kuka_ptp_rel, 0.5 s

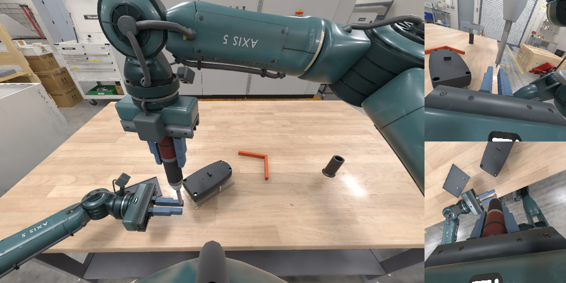R joints 110 1 -81 94 -69 97 -74, 330 81 1060, 1 1 -100, -17 -99 -1, 34. L joints 12 58 -40 115 -38 48 -96, 330 91 875, -1 -100 -7, -100 1 0, 12. Torso joints 336. Base. Head 0 39. Camera 115 0 1275, 78 0 -63, 0 -100 0

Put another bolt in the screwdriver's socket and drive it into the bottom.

R: PTP_REL {A1 -4.38, A2 -2.65, A3 0.88, A4 -13.64, A5 -6.81, A6 3.95, A7 -44.22}
R: GRIP(0.0)
L: PTP_REL {A1 3.53, A2 4.08, A3 4.02, A4 -7.99, A5 4.38, A6 13.73, A7 -0.05}
